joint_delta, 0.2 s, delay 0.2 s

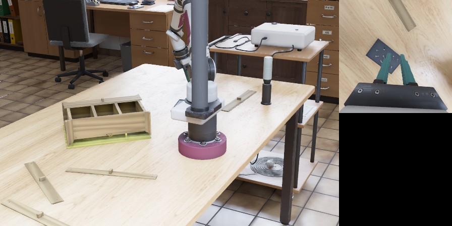R joints 48 32 107 -40 49 -87, 214 -343 867, -20 -23 -95, -74 67 -1, 26. Camera -715 1460 1517, 47 -81 -35, -87 -49 -2

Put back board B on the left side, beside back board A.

R607589368506573515503
